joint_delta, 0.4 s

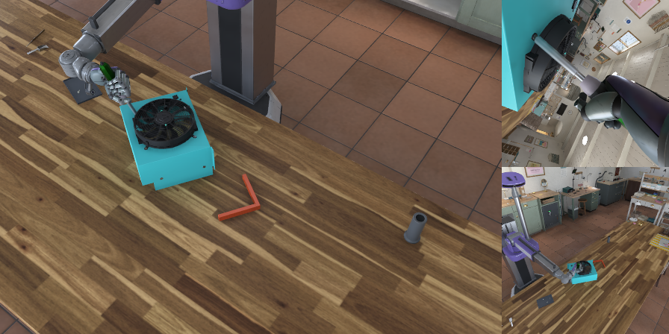R joints -5 81 251 -89 88 1, 791 288 262, 56 82 -9, -81 57 14, 0, tips 35 65 102, 18 32 75, 6 29 74, -8 27 69, -18 29 64. Torso joints 650. Base. Camera 1492 1259 1344, -51 -37 -77, -59 81 0

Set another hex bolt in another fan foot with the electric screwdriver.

R498501501498497503500t498503499i500499499m500501500r500500499l502501494 B500500500
